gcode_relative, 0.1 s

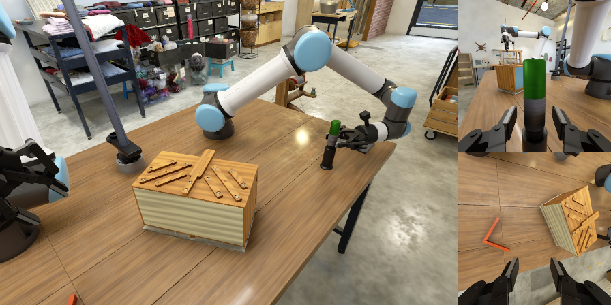R 430 -307 330, 0 41 -91, 0 91 41, 50. L 569 523 117, -50 -86 0, -86 50 0, 56. Camera 854 -306 619, -58 58 -57, 72 70 -3

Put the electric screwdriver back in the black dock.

T2 G91 G1 X3.1 Y6.6 Z0.6
